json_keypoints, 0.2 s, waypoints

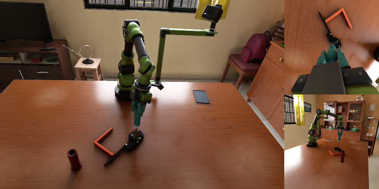R 426 58 227, 8 -15 -99, -86 -51 0, 37. Camera 1037 26 797, -79 7 -61, 4 100 5
{"arm": {"points": [415.6, 75.0, 345.5, 450.0, 72.0, 227.1, 401.0, 43.1, 227.3]}}

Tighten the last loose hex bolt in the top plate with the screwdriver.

{"arm": {"points": [415.8, 75.1, 341.5, 446.2, 69.8, 223.2, 405.6, 46.0, 223.2]}}
